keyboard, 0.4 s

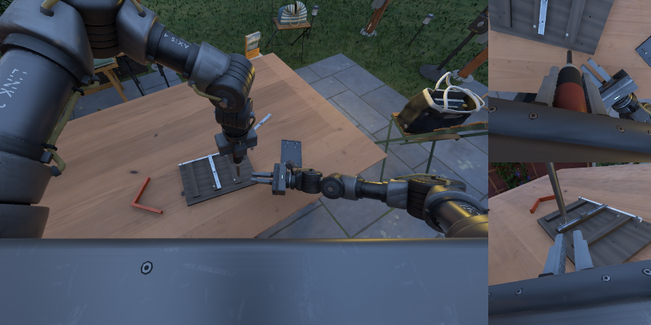R 39 657 312, -97 19 17, 17 -1 99, 13. L -22 522 318, 0 100 1, 94 0 34, 32. Base. Head 0 60. Camera 752, 0 87 50, 100 0 0

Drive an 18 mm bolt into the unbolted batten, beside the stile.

R> d65 f14 w38 k2 q2 l27 L> a61 f12 w45 x21
